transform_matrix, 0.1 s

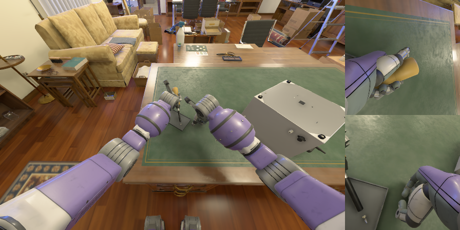R 524 -121 12, -7 32 -95, 67 -69 -28, 2, tips 18 35 106, 18 59 108, 6 43 74, -10 40 66. L 706 -56 67, 66 -72 -21, -34 -54 77, 0, tips 66 -95 79, 21 -32 77, 5 -27 63, -11 -27 54. Base. Head 0 51. Camera 167 1 533, 63 0 -78, 1 -100 0
right matrix: 0.738 0.671 -0.074 0.524 0.655 -0.685 0.319 -0.121 0.163 -0.283 -0.945 0.012; gripper: 0.002; thumb: 0.018 0.035 0.106; index: 0.018 0.059 0.108; middle: 0.006 0.043 0.074; ring: -0.010 0.040 0.066
left matrix: 0.666 -0.341 0.664 0.706 0.442 -0.537 -0.719 -0.056 0.602 0.771 -0.207 0.067; gripper: 0.000; thumb: 0.066 -0.095 0.079; index: 0.021 -0.032 0.077; middle: 0.005 -0.027 0.063; ring: -0.011 -0.027 0.054
base: 0.000 0.000 0.000
head: 0.008 0.892

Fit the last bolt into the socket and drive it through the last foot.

right matrix: 0.738 0.671 -0.073 0.524 0.655 -0.685 0.319 -0.121 0.164 -0.283 -0.945 0.012; index: 0.018 0.059 0.107; ring: -0.010 0.040 0.065
left matrix: 0.668 -0.338 0.663 0.705 0.440 -0.539 -0.718 -0.057 0.600 0.771 -0.212 0.063; thumb: 0.064 -0.095 0.080; index: 0.021 -0.032 0.073; middle: 0.005 -0.029 0.061; ring: -0.011 -0.029 0.051
